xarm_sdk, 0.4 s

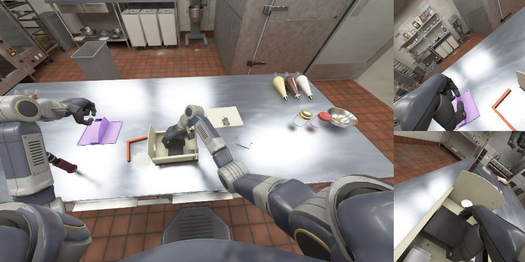R 480 87 49, -7 -1 -100, -5 100 0, 72, tips 16 1 124, 24 87 125, 6 88 125, -10 43 56, -22 41 51. L 505 398 262, 14 0 -99, -99 0 -14, 3, tips 18 -34 106, 18 -60 108, 6 -44 74, -10 -40 66, -21 -39 60. Base. Camera 107 -3 672, 59 -5 -80, -7 -100 0
right.set_servo_cartesian([480.5, 87.3, 49.4, -179.8, -4.2, -177.2])
right.set_gripper_position(635)
right.move_thumb(15.9, 0.7, 124.2)
right.move_index(24.2, 87.3, 125.2)
right.move_middle(6.5, 87.5, 125.2)
right.move_ring(-10.2, 43.2, 55.7)
right.move_little(-21.6, 41.5, 51.1)
left.set_servo_cartesian([504.6, 397.6, 262.3, -172.0, 0.0, -90.1])
left.set_gripper_position(31)
left.move_thumb(17.6, -33.6, 106.1)
left.move_index(18.4, -60.1, 107.8)
left.move_middle(6.3, -44.1, 73.7)
left.move_ring(-10.1, -39.7, 66.1)
left.move_little(-21.3, -39.1, 59.6)
base.move(0.0, 0.0, 0.0)

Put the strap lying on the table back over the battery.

right.set_servo_cartesian([480.3, 87.2, 49.4, -179.8, -4.1, -177.2])
right.set_gripper_position(786)
right.move_thumb(15.6, -5.2, 124.3)
right.move_index(24.3, 98.0, 125.5)
right.move_middle(6.4, 98.2, 125.1)
right.move_ring(-10.1, 40.1, 64.8)
right.move_little(-21.5, 38.8, 58.0)
left.set_servo_cartesian([504.3, 397.6, 262.5, -172.0, 0.0, -90.1])
left.set_gripper_position(29)
left.move_index(18.1, -59.3, 107.6)
left.move_middle(6.3, -44.2, 73.1)
left.move_ring(-10.1, -40.5, 65.2)
left.move_little(-21.2, -39.1, 59.3)
base.move(-0.1, 0.1, 0.0)
